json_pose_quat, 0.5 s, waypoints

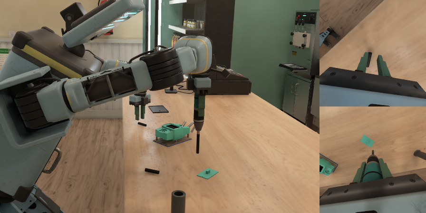R 550 -10 250, 3 0 -100, 1 -100 0, 36. L 366 631 37, 0 0 -100, 75 66 0, 27. Base. Camera 303 -1183 578, 9 96 -26, 100 -9 2
{"right": {"position": [0.550, -0.010, 0.250], "rotation": [0.001, -1.000, -0.004, -0.017], "gripper": 0.036}, "left": {"position": [0.366, 0.631, 0.037], "rotation": [0.000, -0.410, -0.912, 0.001], "gripper": 0.027}, "base": [0.000, 0.000, 0.000]}

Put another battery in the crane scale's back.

{"right": {"position": [0.549, -0.010, 0.251], "gripper": 0.000}, "left": {"position": [0.360, 0.627, 0.024], "rotation": [-0.004, -0.405, -0.914, -0.001]}}
